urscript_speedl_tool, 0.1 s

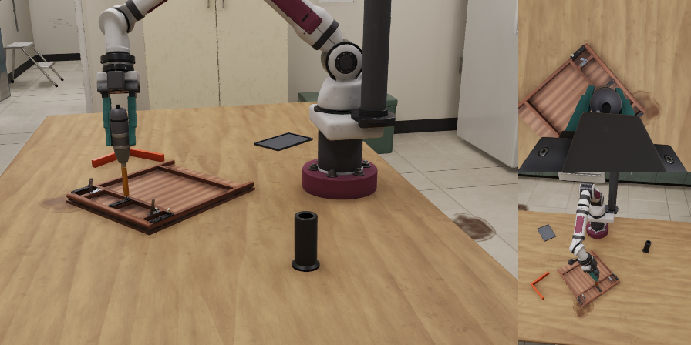R -290 339 1205, 2 94 -35, -100 0 -6, 35. Camera 1254, -1 33 95, 100 2 0

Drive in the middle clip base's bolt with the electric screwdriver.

speedl(in_tool([0.000, 0.000, 0.000, 0.00, 0.00, 0.00]), a=5)
rq_move(253)
